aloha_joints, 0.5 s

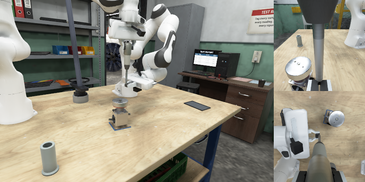R joints 46 -1 10 114 0 67 56, 367 96 371, 0 0 -100, 0 -100 0, 37. L joints -74 42 82 160 83 39 15, 366 107 179, 0 -99 -16, -100 0 0, 2. Camera 1004 -402 389, -71 64 -28, 66 75 5
[-1.293, 0.734, 1.438, 2.793, 1.445, 0.682, 0.262, 0.03, 0.806, -0.020, 0.170, 1.990, 0.005, 1.172, 0.971, 0.47]

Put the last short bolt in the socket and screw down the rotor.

[-1.280, 0.739, 1.422, 2.789, 1.446, 0.682, 0.252, 0.21, 0.806, -0.019, 0.170, 1.995, 0.004, 1.167, 0.973, 0.34]
